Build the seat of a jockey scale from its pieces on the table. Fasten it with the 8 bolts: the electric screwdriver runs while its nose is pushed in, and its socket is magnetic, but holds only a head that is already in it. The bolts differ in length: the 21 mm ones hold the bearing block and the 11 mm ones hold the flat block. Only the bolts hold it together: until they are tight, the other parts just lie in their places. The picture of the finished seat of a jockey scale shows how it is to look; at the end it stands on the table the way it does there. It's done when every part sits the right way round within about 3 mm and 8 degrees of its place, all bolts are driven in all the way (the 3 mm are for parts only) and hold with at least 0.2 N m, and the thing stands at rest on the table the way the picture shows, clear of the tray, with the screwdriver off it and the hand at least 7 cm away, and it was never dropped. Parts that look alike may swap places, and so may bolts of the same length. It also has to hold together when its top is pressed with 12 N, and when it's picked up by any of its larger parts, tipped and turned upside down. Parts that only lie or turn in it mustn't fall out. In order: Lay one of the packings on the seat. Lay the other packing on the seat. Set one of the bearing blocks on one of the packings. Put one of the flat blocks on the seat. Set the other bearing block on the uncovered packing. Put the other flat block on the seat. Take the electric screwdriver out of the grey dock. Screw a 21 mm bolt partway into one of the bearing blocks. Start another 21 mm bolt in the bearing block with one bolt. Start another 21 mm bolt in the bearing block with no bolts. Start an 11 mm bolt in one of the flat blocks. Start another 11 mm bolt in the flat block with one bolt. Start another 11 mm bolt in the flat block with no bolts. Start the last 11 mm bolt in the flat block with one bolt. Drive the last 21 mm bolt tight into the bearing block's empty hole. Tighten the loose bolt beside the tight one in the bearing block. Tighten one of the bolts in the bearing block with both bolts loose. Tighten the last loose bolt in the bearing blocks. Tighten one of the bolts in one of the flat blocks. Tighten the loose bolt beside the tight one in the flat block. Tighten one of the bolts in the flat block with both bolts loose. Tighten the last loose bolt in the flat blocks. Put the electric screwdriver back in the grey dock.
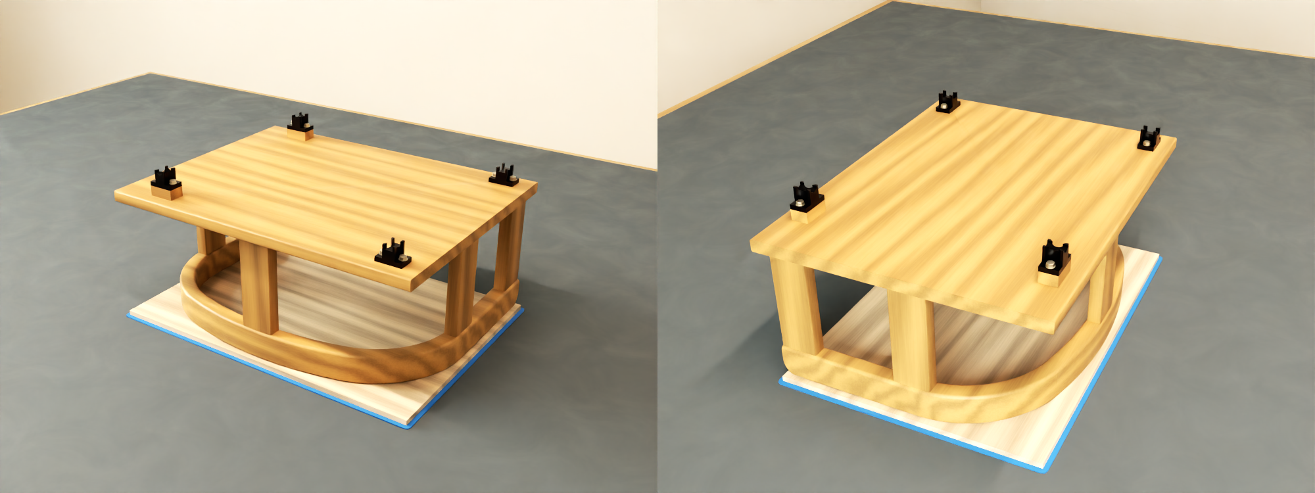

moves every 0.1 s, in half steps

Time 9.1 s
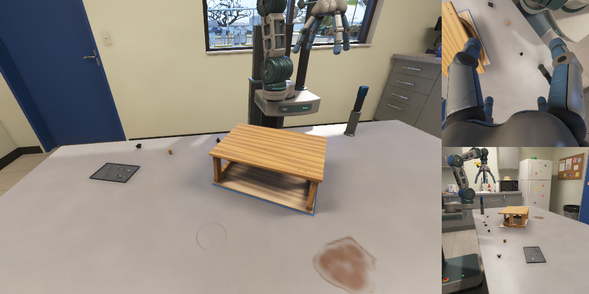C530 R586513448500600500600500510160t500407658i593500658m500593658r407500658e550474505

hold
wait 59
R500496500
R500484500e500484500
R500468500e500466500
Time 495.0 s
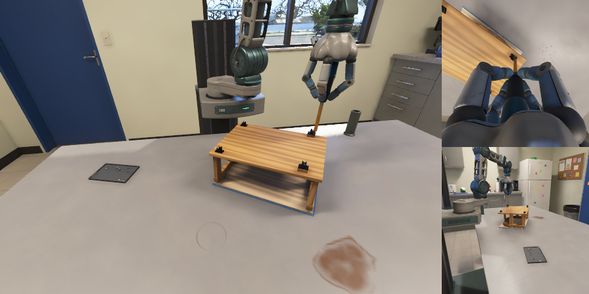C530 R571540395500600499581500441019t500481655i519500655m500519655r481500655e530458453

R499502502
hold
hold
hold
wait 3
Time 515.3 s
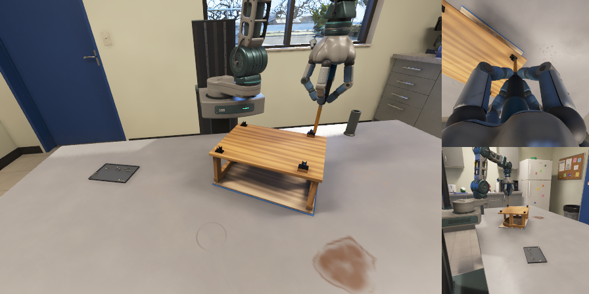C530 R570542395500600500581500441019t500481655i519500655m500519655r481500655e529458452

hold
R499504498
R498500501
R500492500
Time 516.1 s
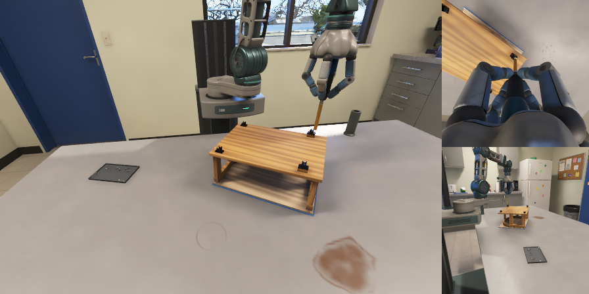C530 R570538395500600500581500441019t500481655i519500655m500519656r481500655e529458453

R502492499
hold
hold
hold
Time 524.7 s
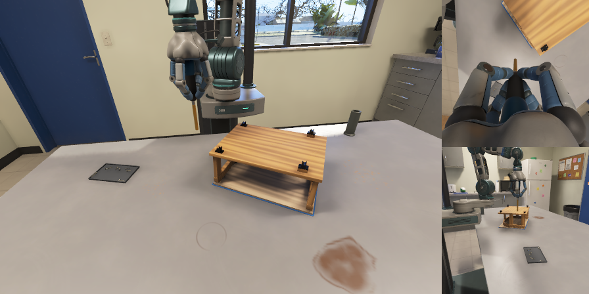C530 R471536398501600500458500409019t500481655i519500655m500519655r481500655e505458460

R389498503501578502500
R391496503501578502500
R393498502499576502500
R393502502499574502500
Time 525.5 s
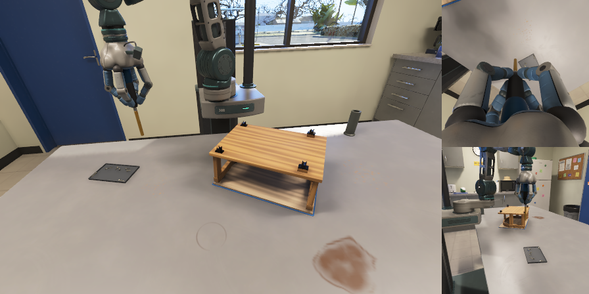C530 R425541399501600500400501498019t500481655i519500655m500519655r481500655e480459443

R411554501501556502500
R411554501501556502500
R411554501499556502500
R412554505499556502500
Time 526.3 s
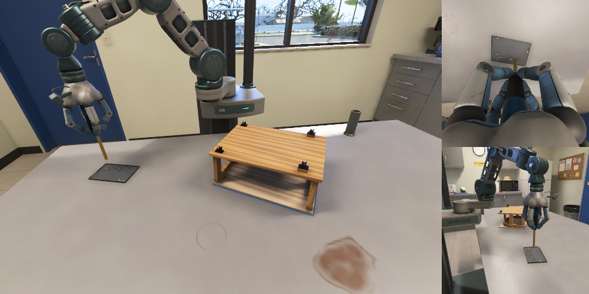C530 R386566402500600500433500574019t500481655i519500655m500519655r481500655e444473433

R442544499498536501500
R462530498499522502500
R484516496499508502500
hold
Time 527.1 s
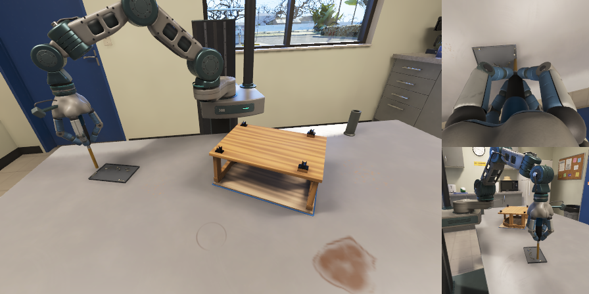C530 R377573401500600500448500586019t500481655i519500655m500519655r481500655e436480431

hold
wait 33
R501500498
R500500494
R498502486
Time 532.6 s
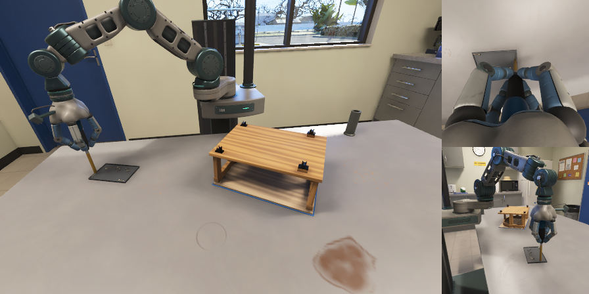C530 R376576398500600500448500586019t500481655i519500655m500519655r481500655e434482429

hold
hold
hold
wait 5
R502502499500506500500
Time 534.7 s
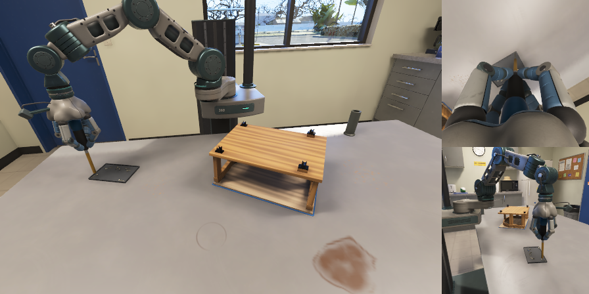C530 R379574395499600499491501600019t500481655i519500655m500519655r481500655e438481428

R521498523481502515500
R530498533473502522500
R535500538471502524500
R534502541472502526500
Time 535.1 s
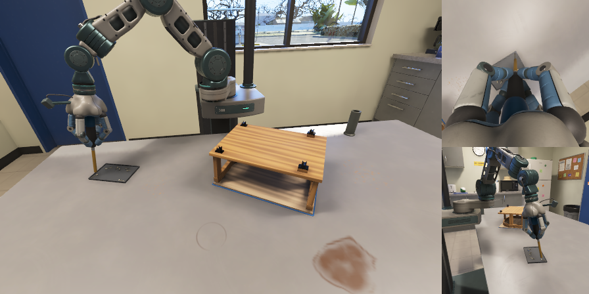C530 R384575401484597482491517598019t500481655i519500655m500519655r481500655e449472436

R533506539470502527500
R533512537469502525500
R533518537469502525500
R530524535469500525500
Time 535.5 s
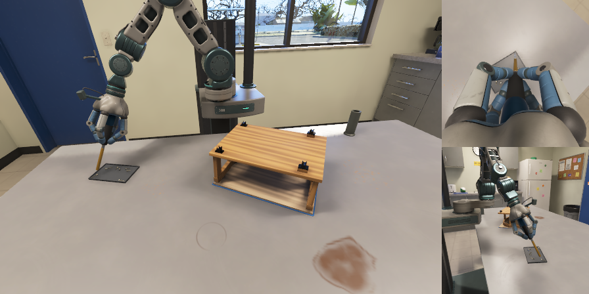C530 R391577408465585462487536592019t500481655i519500655m500519655r481500655e458467446

R530528533471500524500
R527532532471500524500
R526534528470500527500e440566578
R522536529470500527500e443596594
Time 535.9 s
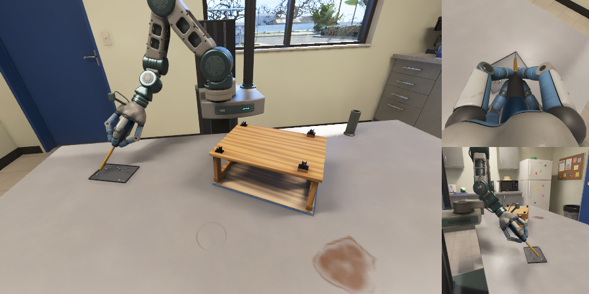C530 R397584414450566445479552582019t500481655i519500655m500519655r481500655e449475459

R518540526471500524500e455618601
R514536521475500521500
R509526512481500515500m500467477e490590561
R506514507490500509500
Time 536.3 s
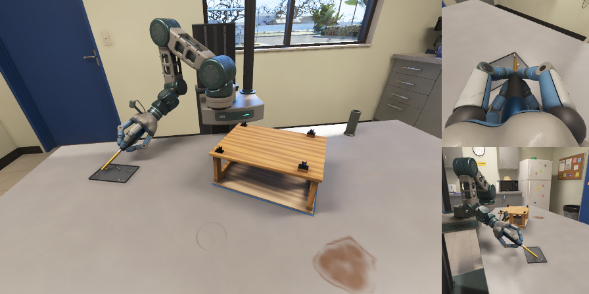C530 R399591419440547435470562573019t500481655i519500655m500519655r481500655e443498477

hold
hold
R502500499
hold
hold
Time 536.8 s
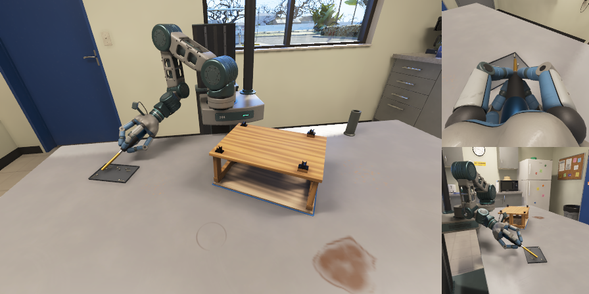C530 R400592419440545434469563572019t500481655i519500655m500519656r481500655e443501479

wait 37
R500500500
R499500496
R496502495
R496504493500498500500
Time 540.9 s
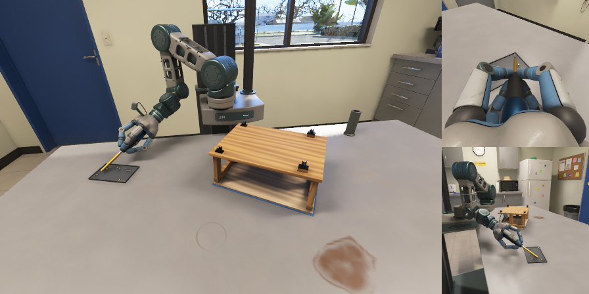C530 R400592418440545434469563572019t500481655i519500655m500519656r481500655e442501478

R495504491
R494504491
R494506493
R494504493
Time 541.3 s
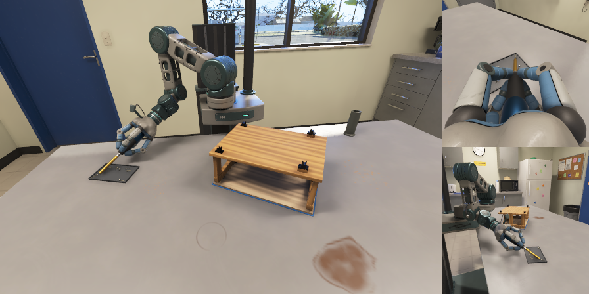C530 R398593416440545434469563571019t500481655i519500655m500519655r481500655e440503477

R496502493
R496502493
R496502495
R496502495
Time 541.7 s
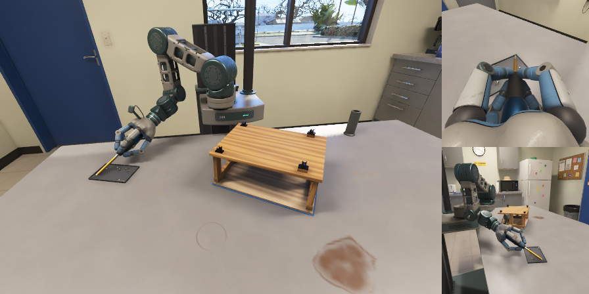C530 R397594415440545434468563571019t500481655i519500655m500519655r481500655e439504475

R496502495
R495502495
R495502495
R494500493
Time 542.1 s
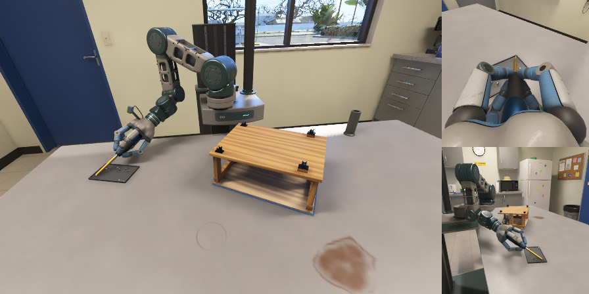C530 R396594414440545433468563571019t500481655i519500655m500519655r481500655e438504474

R494500493
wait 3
R497502497
hold
R497502497505498503500
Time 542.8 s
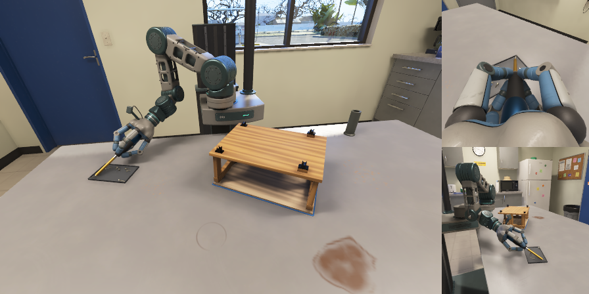C530 R396594413440545434468563571019t500481655i519500655m500519655r481500655e438503474

R497502497514492513500
R497502497520486521500
R497502497523484525500
R497502497524484527500
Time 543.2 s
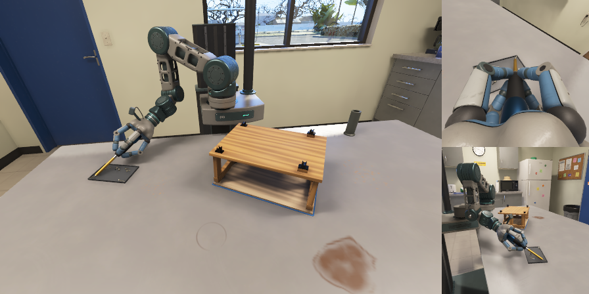C530 R396594413440545434454549574019t500481655i519500655m500519655r481500655e440503472

R498502499526484526500
R498500499525484524500
R498500499523484525500
R497502497523484525500
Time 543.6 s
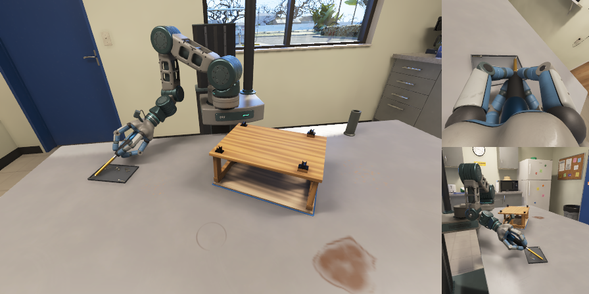C530 R396594413440544434438526574019t500481655i519500655m500519655r481500655e444503471

R497502497525484524500
R498500499526482526500
R496502499526482526500
R496502499523484525500
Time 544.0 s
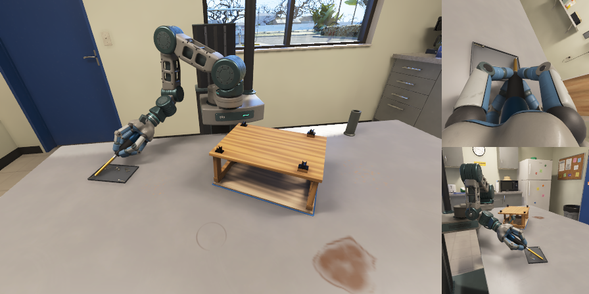C530 R396594413440544434426500567019t500481655i519500655m500519655r481500655e447503470

R498502499523484525500
R498502499525484524500
R499500496525484524500
R499502496523484525500
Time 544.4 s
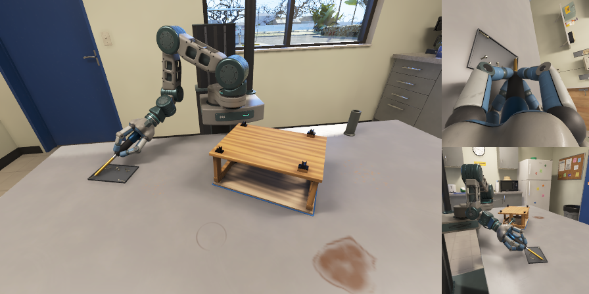C530 R396593413439544434421475556019t500481655i519500655m500519655r481500655e450503469

R499502496524482527500e501502498
R498502499526482526500
R497502497525482524500e497498497
R497502497523484525500
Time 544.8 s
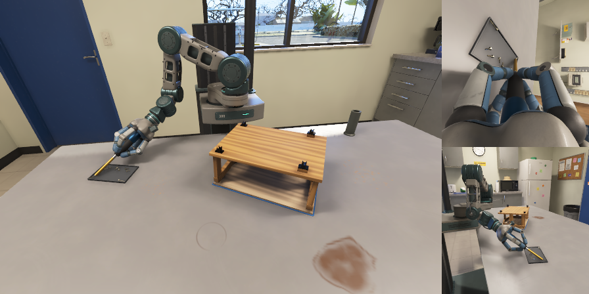C530 R396594414439544434422451539019t500481655i519500655m500519655r481500655e450503469

R497502497523484525500e499500496
R498500499520486521500
R497500497513492511500e491496498
R497498497505496503500
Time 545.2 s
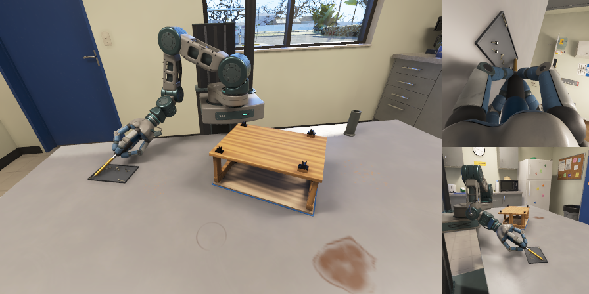C530 R396593413439544434427436525019t500481655i519500655m500519655r481500655e450503469

R495496495
R497496497
R497492497
R497492497
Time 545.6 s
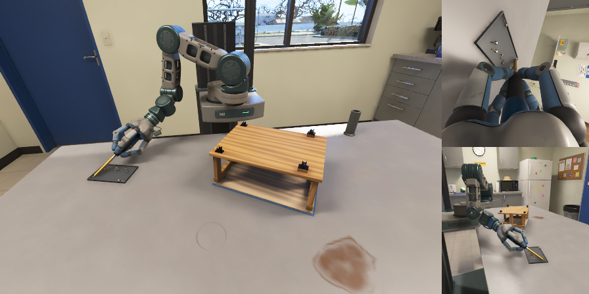C530 R396593413440545434427436524019t500481655i519500655m500519655r481500655e450502469

R499492496
R499494498
R502496501
R506496507
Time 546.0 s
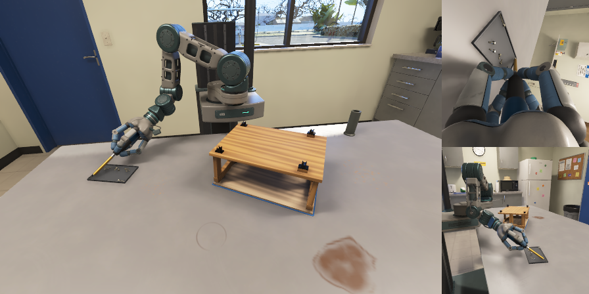C530 R395592413439544434427436524019t500481655i519500655m500519655r481500655e450501469

R509494510
R507492511502500499500
R504486507503500497500
R498476501510500491500
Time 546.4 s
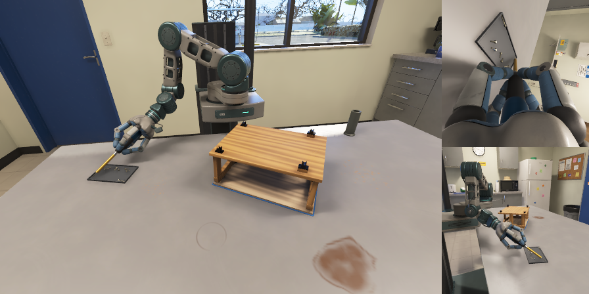C530 R397590415440545434427436524019t500481655i519500655m500519655r481500655e452499470

R492458494518498483500
R486448487525498477500e554396431
R477448484530500473500
R470452481532500473500
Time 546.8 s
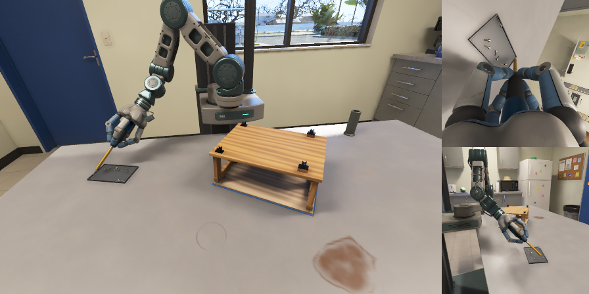C530 R394582413449564443417446513019t500481655i519500655m500519655r481500655e461480458

R463452479532500475500
R463458477532502475500
R464462473530502473500
R463466471530500473500
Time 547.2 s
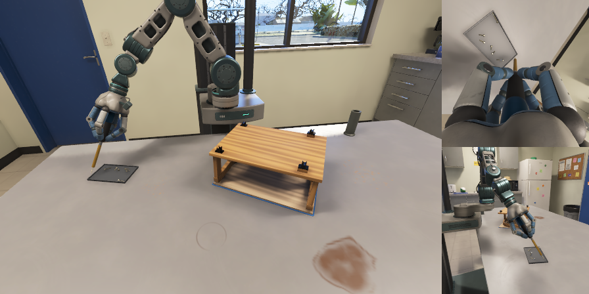C530 R387573408464584460407462502019t500481655i519500655m500519655r481500655e464474447

R461470471531500475500
R460472467531500475500
R458474468530500473500
R456480468530500473500
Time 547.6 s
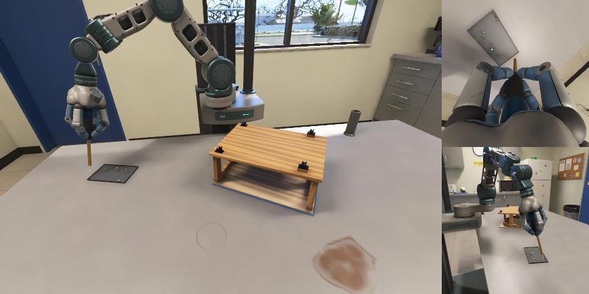C530 R379568402483597481402482496019t500481655i519500655m500519655r481500655e452479439

R458484468529500476500
R465488472525500479500
R478494479517500485500
R489498489509500494500
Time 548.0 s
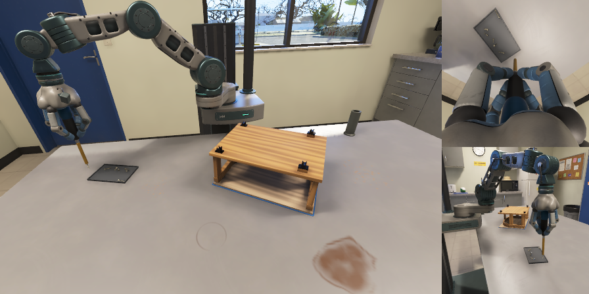C530 R372565397500600499400500495019t500481655i519500655m500519655r481500655e436489430

R496498495
R499498498500498500500
hold
hold
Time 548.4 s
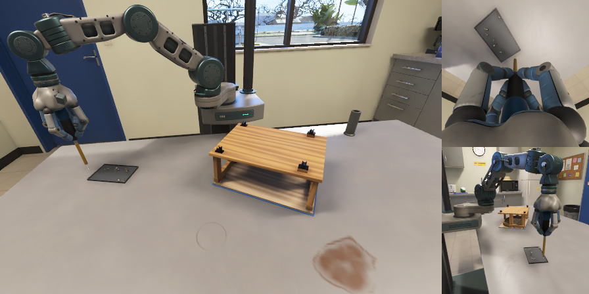C530 R371565396501600501400501494019t500481655i519500655m500519655r481500655e434490429

hold
hold
hold
hold
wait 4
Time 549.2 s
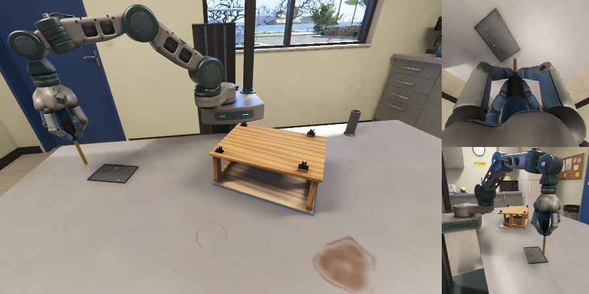C530 R371565396500600500400500494019t500481655i519500655m500519655r481500655e434490429

hold
hold
hold
hold
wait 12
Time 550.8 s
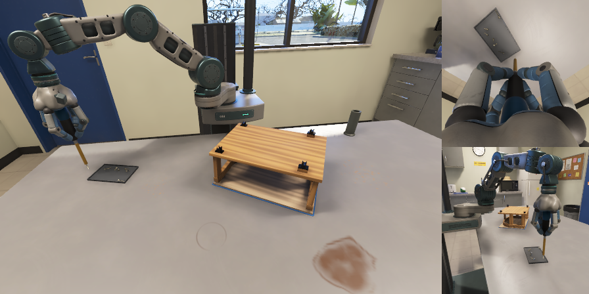C530 R371565396500600500400500494019t500481655i519500655m500519655r481500655e434490429

hold
hold
hold
hold
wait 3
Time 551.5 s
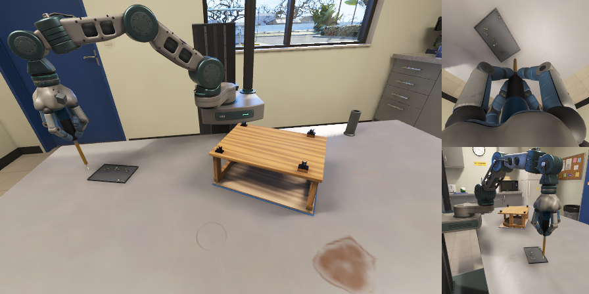C530 R371565396500600500400500494019t500481655i519500655m500519655r481500655e434490429

hold
hold
hold
hold
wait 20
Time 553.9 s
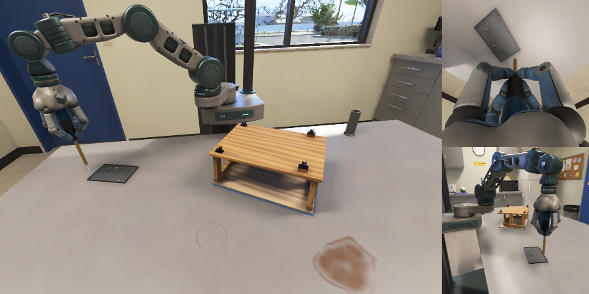C530 R371565396500600500400500494019t500481655i519500655m500519655r481500655e434490429

hold
hold
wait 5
R502496499
R504494501
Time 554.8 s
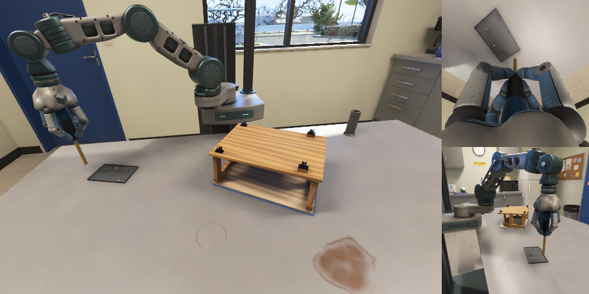C530 R371565396500600500400500494019t500481655i519500655m500519655r481500655e435490429

R515486500500498500500
R535472499500492500500
R560458498500486500500
R579448499500482500500
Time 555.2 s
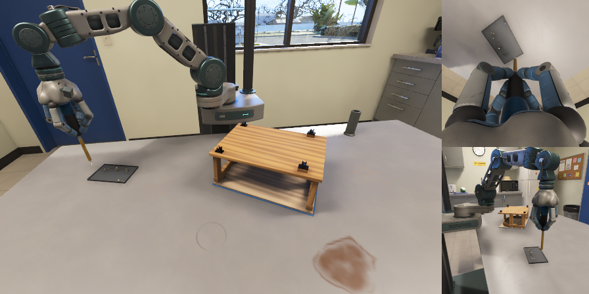C530 R379560396500600500401500488019t500481655i519500655m500519655r481500655e441485430

R589444501500480500500
R594442501502478499500
R593442500502478499500
R592442496501478498500
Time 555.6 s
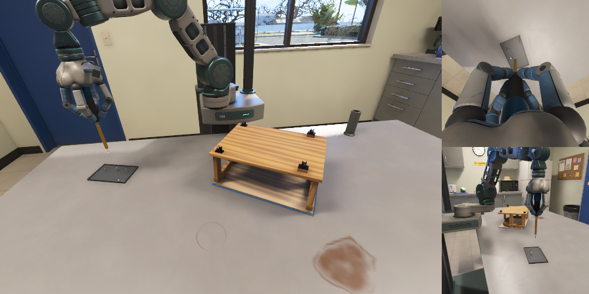C530 R398548396500600500404500473019t500481655i519500655m500519655r481500655e460475433

R592444494501478498500e575478517
R593444493502478499500
R598446494500478500500
R598448496499478498500
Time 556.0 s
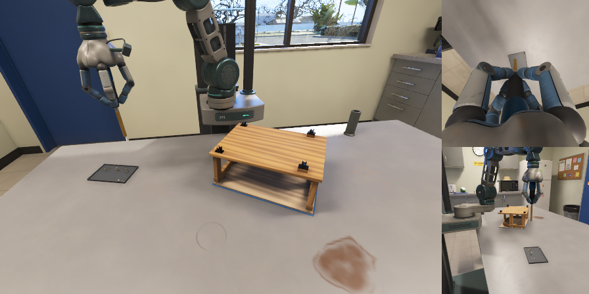C530 R419537394499600500410499457019t500481655i519500655m500519655r481500655e477470437

R597458498501478498500
R599472500502478499500
R604486501502476499500
R608492500501474498500
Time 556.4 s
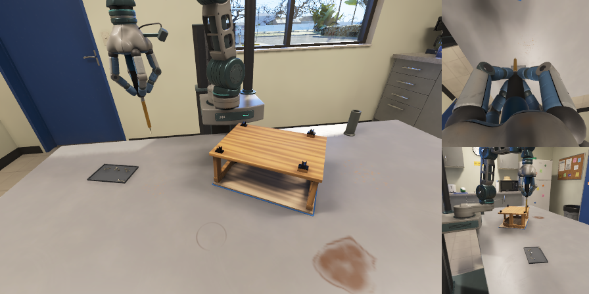C530 R441531394499600500418500442019t500481655i519500655m500519655r481500655e493466444

R607496498499476498500
R607498498500476500500
R610498499502474499500
R610498501501474498500
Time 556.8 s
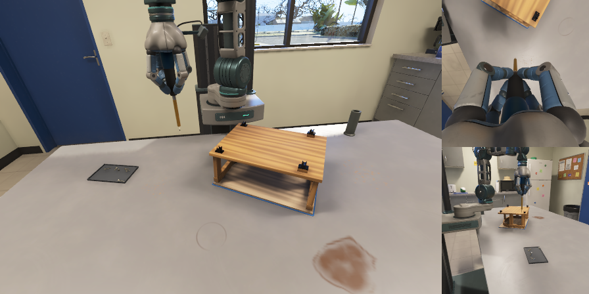C530 R464530394499600500431500428019t500481655i519500655m500519655r481500655e507466452

R611496503499476498500
R610494501500476500500
R609496497500474500500
R602500495501476498500
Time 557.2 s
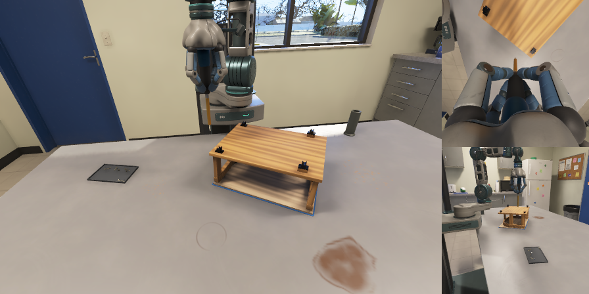C530 R488530393499600500446500416019t500481655i519500655m500519655r481500655e516466460

R601502497501476498500
R604500501500476500500
R606498502500474500500e528500517
R605494498499474498500
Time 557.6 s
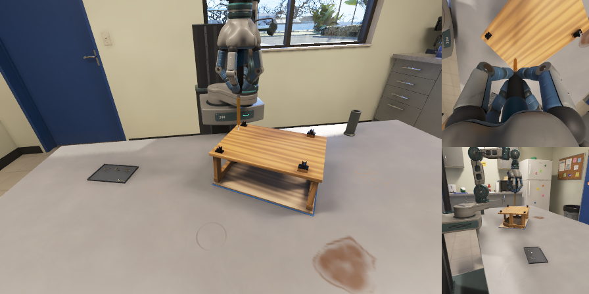C530 R511530393499600501462500407019t500481655i519500655m500519655r481500655e521466464

R605494496499476498500
R605498498499476498500
R608502500500474500500
R607500498500474500500
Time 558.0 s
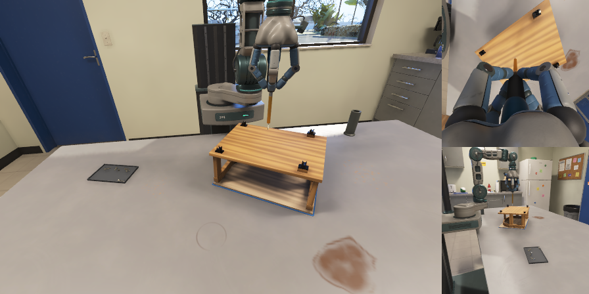C530 R534530393499600500480500402019t500481655i519500655m500519655r481500655e525466464

R605500496499476498500
R603500499499476498500
R596502501499476498500
R578506497499482498500
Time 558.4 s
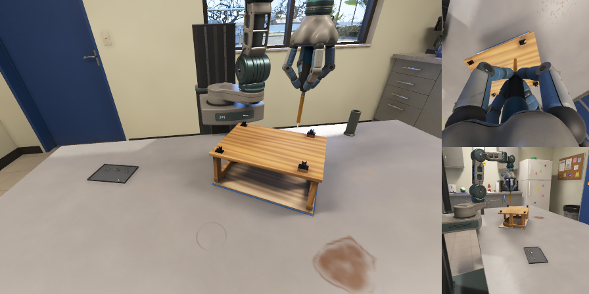C530 R557531392499600501499501400019t500481655i519500655m500519655r481500655e531466459

R553508496499488498500
R524506496
R505502496
hold
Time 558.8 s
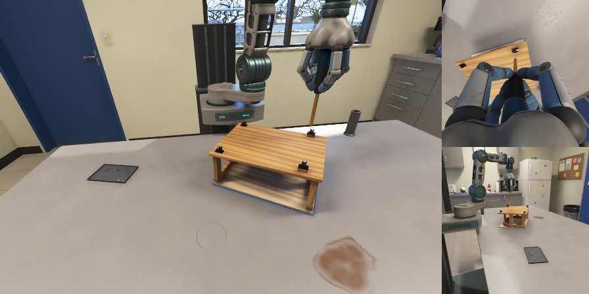C530 R565532392500600500504501400019t500481655i519500655m500519655r481500655e534467457

R498498501
hold
R500498500500498500500r534499476
Rr534499476
